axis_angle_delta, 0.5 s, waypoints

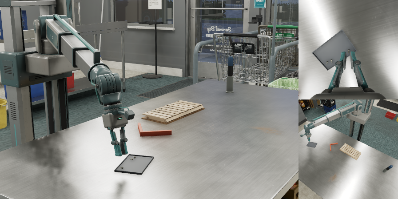R 825 -413 65, 25 -7 -96, -23 -97 1, 11. Base. Camera 1687 -1411 578, -58 78 -25, 81 59 -1

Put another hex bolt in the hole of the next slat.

position: 1.0 -0.5 -4.5; rotation: 0.23 -0.06 -0.97 1.4
